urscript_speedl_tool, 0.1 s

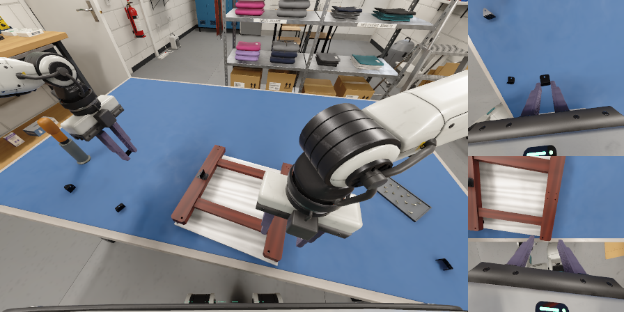R 101 370 111, 0 100 0, 94 0 -34, 62. L -339 397 364, 12 99 3, 29 -6 96, 25. Base. Camera 523, 0 75 66, 100 0 0

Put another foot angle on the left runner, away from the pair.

speedl(in_tool([0.000, 0.000, 0.000, 0.00, 0.00, 0.00]), a=5) # right
rq_move(131) # right
speedl(in_tool([-0.101, 0.005, -0.032, -0.08, -0.35, -1.08]), a=5) # left
rq_move(253) # left
set_base([0.000, 0.000, 0.00])
